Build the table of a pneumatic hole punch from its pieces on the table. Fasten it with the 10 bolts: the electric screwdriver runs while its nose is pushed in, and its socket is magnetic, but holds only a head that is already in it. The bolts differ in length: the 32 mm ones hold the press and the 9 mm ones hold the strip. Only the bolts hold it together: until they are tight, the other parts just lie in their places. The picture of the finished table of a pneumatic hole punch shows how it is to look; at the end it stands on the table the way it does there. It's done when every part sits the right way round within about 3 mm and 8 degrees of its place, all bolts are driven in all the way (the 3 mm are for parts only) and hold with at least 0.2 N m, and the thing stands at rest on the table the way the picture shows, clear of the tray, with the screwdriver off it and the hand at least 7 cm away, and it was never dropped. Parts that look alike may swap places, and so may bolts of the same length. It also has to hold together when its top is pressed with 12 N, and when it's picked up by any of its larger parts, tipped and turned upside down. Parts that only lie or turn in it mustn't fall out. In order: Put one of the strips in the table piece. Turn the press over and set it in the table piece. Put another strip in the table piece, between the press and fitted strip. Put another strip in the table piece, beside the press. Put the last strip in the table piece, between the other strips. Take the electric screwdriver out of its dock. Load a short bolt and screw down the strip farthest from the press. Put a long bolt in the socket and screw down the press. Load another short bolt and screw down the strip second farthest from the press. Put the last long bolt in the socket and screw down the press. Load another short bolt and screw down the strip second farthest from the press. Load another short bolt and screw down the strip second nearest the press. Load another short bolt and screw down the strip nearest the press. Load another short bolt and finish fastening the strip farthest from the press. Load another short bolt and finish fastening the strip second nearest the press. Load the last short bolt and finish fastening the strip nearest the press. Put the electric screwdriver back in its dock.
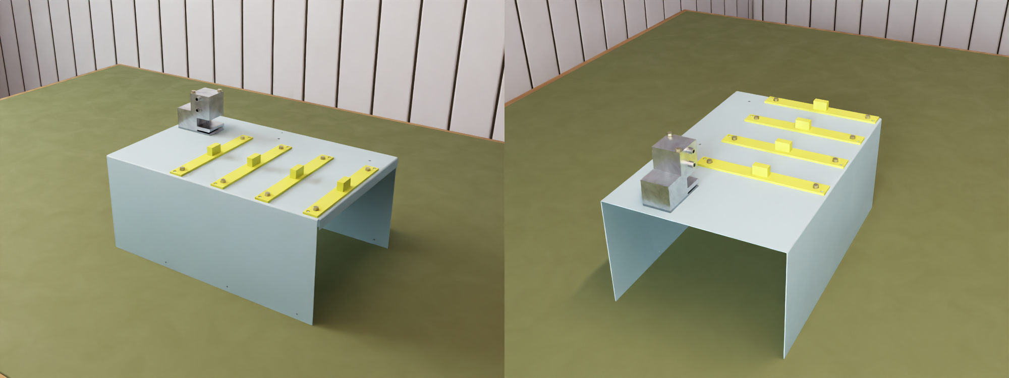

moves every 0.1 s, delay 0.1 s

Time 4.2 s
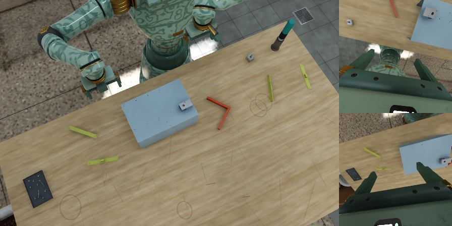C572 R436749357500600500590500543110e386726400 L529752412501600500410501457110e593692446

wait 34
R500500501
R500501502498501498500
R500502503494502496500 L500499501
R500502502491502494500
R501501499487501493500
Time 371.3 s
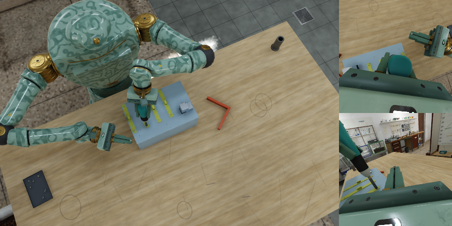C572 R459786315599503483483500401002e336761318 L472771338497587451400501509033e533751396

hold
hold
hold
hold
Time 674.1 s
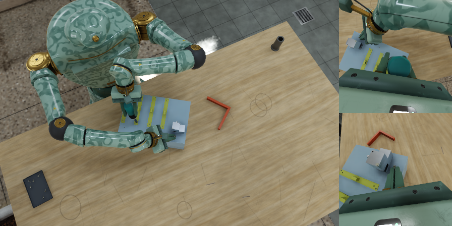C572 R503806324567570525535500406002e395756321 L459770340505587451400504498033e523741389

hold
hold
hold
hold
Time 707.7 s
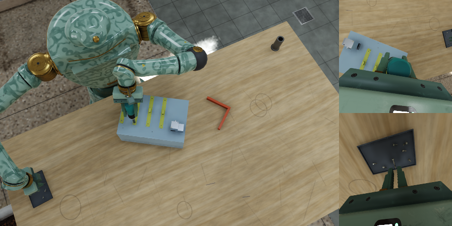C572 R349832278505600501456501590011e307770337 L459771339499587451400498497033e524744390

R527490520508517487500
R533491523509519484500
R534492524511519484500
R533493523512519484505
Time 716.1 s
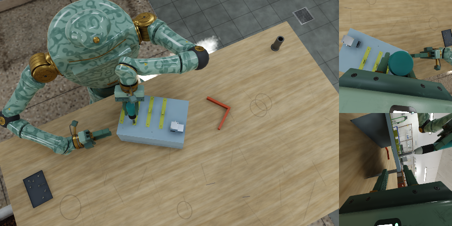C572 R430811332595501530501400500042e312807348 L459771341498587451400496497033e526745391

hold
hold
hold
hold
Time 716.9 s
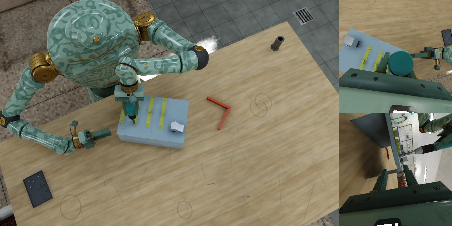C572 R430811332595501530501400500042e312807348 L459771341498587451400496497032e526745391

hold
hold
hold
L498501501
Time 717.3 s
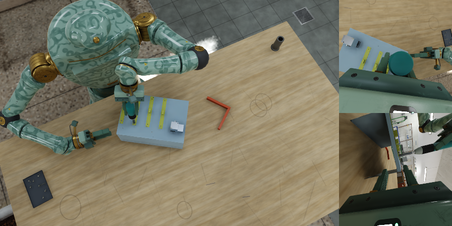C572 R430811332595501530501400500042e312807348 L459771341498587451400496497033e526745391

L498500501
hold
hold
hold
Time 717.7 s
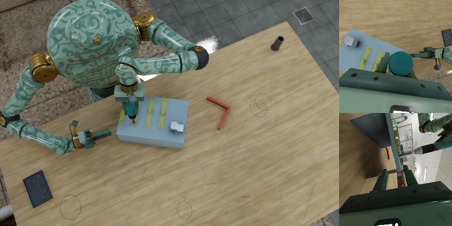C572 R430811332595501530501400500042e312807348 L459771341498587451400496497033e526744391

hold
hold
hold
hold
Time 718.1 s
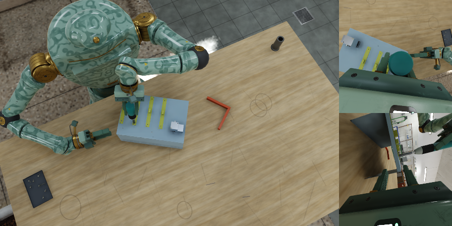C572 R430811332595501530501400500042e312807348 L459771341497587451400496497033e526744391

hold
hold
hold
hold
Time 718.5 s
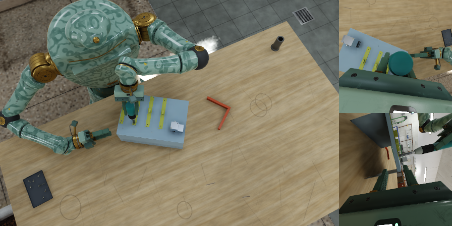C572 R430811332595501530501400500042e312807348 L459771341497587451400496497033e526744391

hold
hold
hold
hold
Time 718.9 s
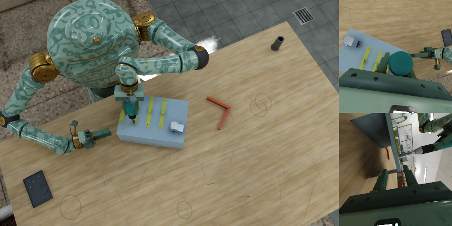C572 R430811332595501530501400500042e312807348 L459771341497587451400495497033e526745391

hold
hold
hold
hold
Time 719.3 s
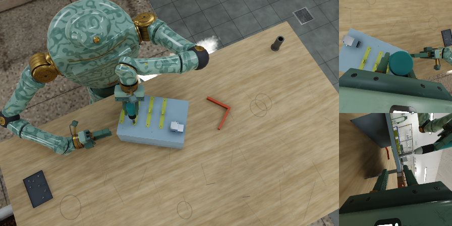C572 R430811332595501530501400500042e312807348 L459771341498587451400496497033e526745391

hold
hold
hold
hold
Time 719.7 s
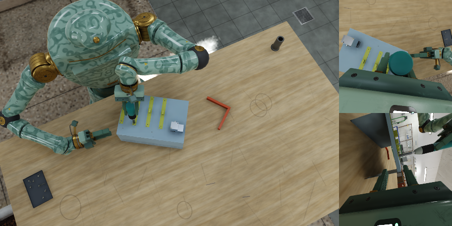C572 R430811332595501530501400500042e312807348 L459771341497587451400495497033e526745391

hold
hold
hold
hold
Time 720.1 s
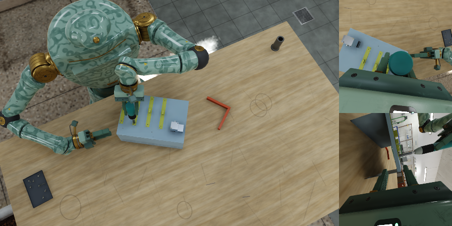C572 R430811332595501530501400500042e312807348 L459771341498587451400496497033e526744391

hold
hold
hold
hold
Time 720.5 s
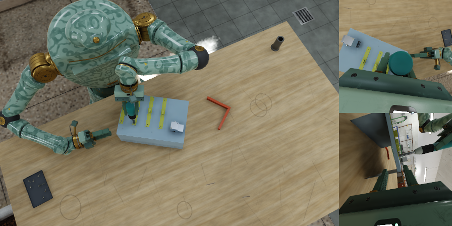C572 R430811332595501530501400500042e312807348 L459771341498587451400496497033e526744391

hold
hold
hold
hold
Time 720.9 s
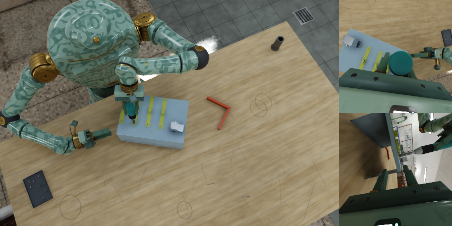C572 R430811332595501530501400500042e312807348 L459771341498587451400496497033e526744391

hold
hold
hold
hold
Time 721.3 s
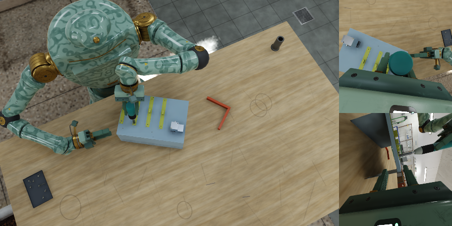C572 R430811332595501530501400500042e312807348 L459771341498587451400496497033e526744391

hold
hold
hold
hold
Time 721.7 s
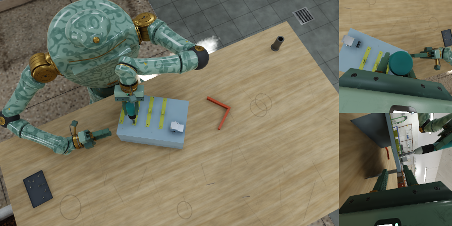C572 R430811332595501530501400500042e312807348 L459771341497587451400496497033e526744391

hold
hold
hold
hold
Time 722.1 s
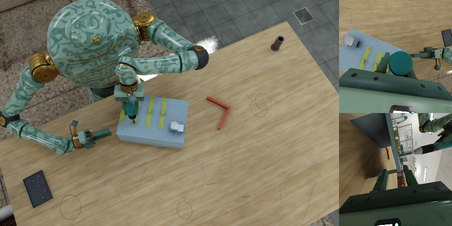C572 R430811332595501530501400500042e312807348 L459771341498587451400496497033e526744391

hold
hold
hold
hold
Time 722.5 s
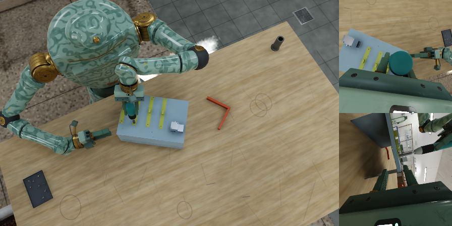C572 R430811332595501530501400500042e312807348 L459771341498587451400496497033e526744391

hold
hold
hold
hold
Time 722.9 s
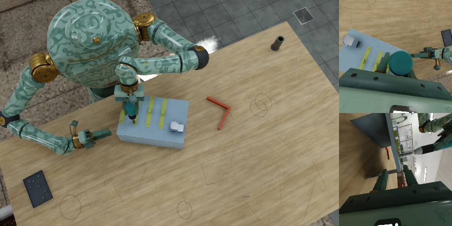C572 R430811332595501530501400500042e312807348 L459771341497587451400495497033e526744391

hold
hold
hold
hold
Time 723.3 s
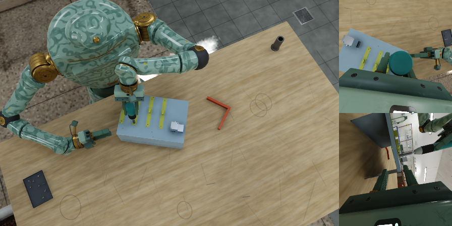C572 R430811332595501530501400500042e312807348 L459771341498587451400496497033e526744391

hold
hold
hold
R501500501
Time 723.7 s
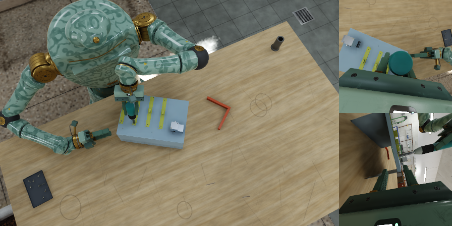C572 R430811332595501530501400500042e312807348 L459771341498587451400496497033e526744391

R502500502500500500497e502504502
R506499503500501500507
R510498504500501500505e507509500
R514498504500501500500
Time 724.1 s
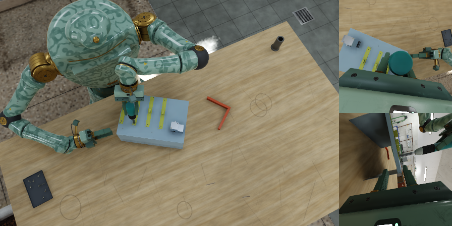C572 R432811333596501530501400500039e313808348 L459771341498587451400496497033e526744391

R515499504e513514500
R515500505500501500500
R512500504500501500497
R511499504
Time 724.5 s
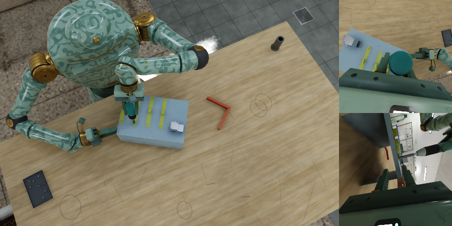C572 R438811335596501528501400500033e318814348 L459771341498587451400496497033e526744391

R511499503
R510499503
R508499502
R505500502
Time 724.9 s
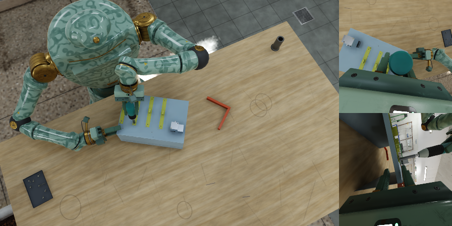C572 R443811336596501528501400500033e322815346 L459771341498587451400496497033e526744391

R503500502
R501500501
hold
hold
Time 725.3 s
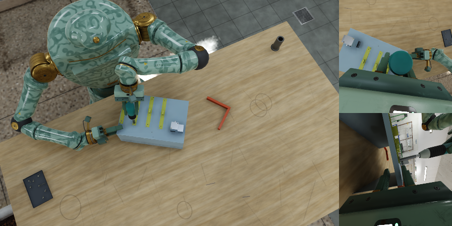C572 R444811337596501528501400500033e323816345 L459771341498587451400496497033e526744391

hold
hold
hold
hold
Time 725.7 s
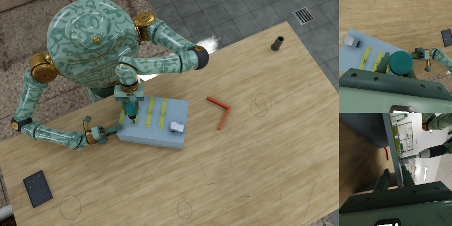C572 R444811337596501528501400500033e323816345 L459771341497587451400495497033e526744391

hold
R500499500500500500487
hold
hold
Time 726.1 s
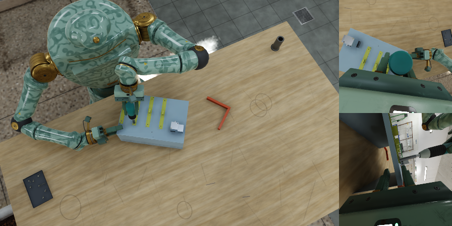C572 R444811337596501528501400500033e323816345 L459771341497587451400496497033e526744391

hold
hold
hold
hold
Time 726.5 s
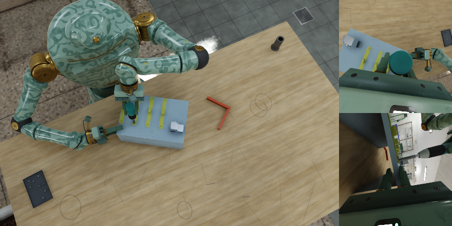C572 R444811337596500528500400500021e323816345 L459771341498587451400496497033e526744391

R499502501500500500493
hold
R499504501500500501484 L498502500
L498501500
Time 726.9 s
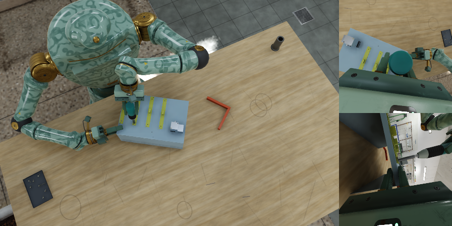C572 R444809337596500528500400500012e323816345 L459771341498587451400496498033e526745391

hold
hold
hold
hold
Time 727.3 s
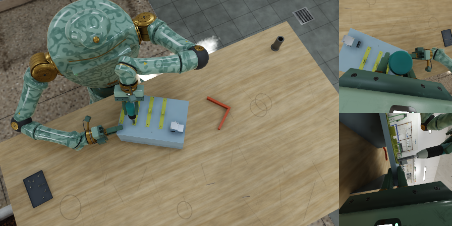C572 R444809337596500528500400500012e323816345 L459771341498587451400496497033e526744391

hold
hold
hold
hold
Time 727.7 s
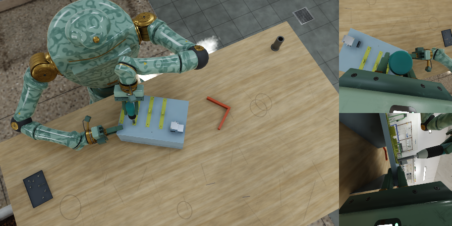C572 R444809337596500528500400500012e323816345 L459771341498587451400496497033e526744391

hold
hold
L498501500
hold
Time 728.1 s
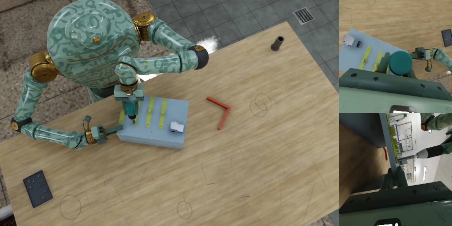C572 R444809337596500528500400500012e323816345 L459771341498587451400496497033e526744391

hold
hold
hold
hold
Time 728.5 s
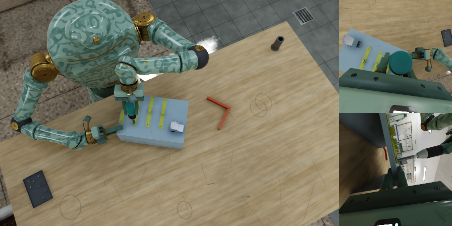C572 R444809337596500528500400500012e323816345 L459771341498587451400496497033e526744391

hold
hold
hold
hold
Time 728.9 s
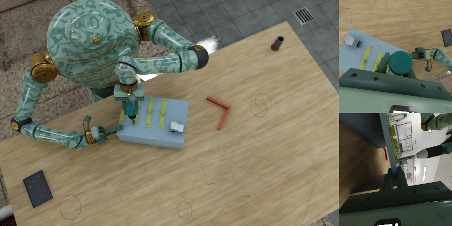C572 R444809337596500528500400500012e323816345 L459771341498587451400496497032e526744391

hold
hold
hold
hold
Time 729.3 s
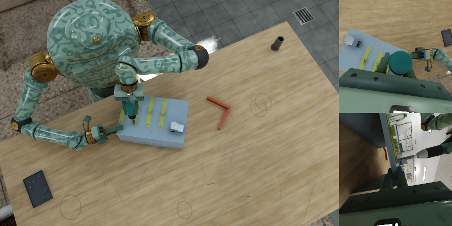C572 R444809337596500528500400500012e323816345 L459771341498587451400496497033e526744391

L498502499
L498501500
L498501500
hold
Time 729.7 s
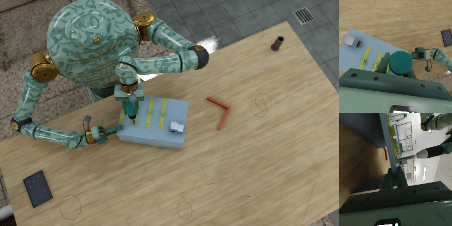C572 R444809337596500528500400500012e323816345 L459771341498587451400496497033e526744391

hold
hold
hold
hold
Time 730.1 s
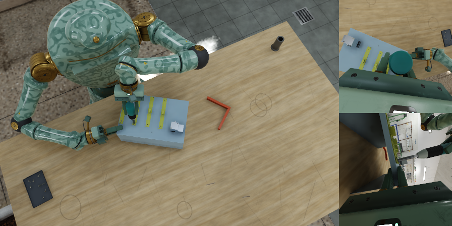C572 R444809337596500528500400500012e323816345 L459771341498587451400496497033e526744391

hold
hold
hold
L498502499
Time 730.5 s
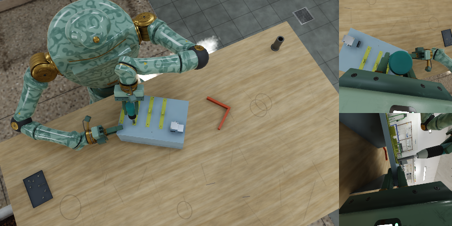C572 R444809337596500528500400500012e323816345 L459771341498587451400496497033e526744391

L498501500
L498501500
hold
hold
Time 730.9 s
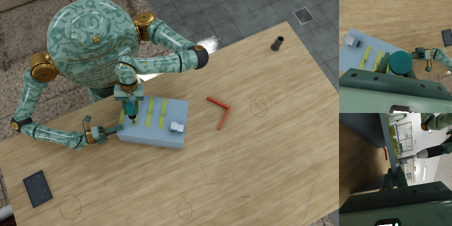C572 R444809337596500528500400500012e323816345 L459771341498587451400496497033e526744391

hold
hold
hold
L498502499
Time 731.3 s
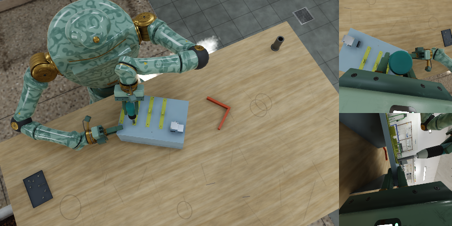C572 R444809337596500528500400500012e323816345 L459771341498587451400496497033e526744391

L498501500
L498501500
hold
hold
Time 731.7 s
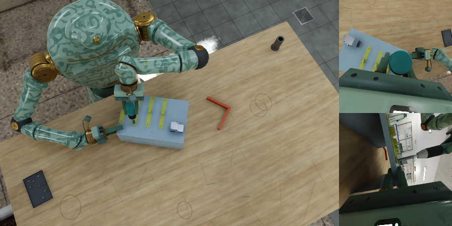C572 R444809337596500528500400500012e323816345 L459771341498587451400496497033e526744391

hold
hold
hold
hold
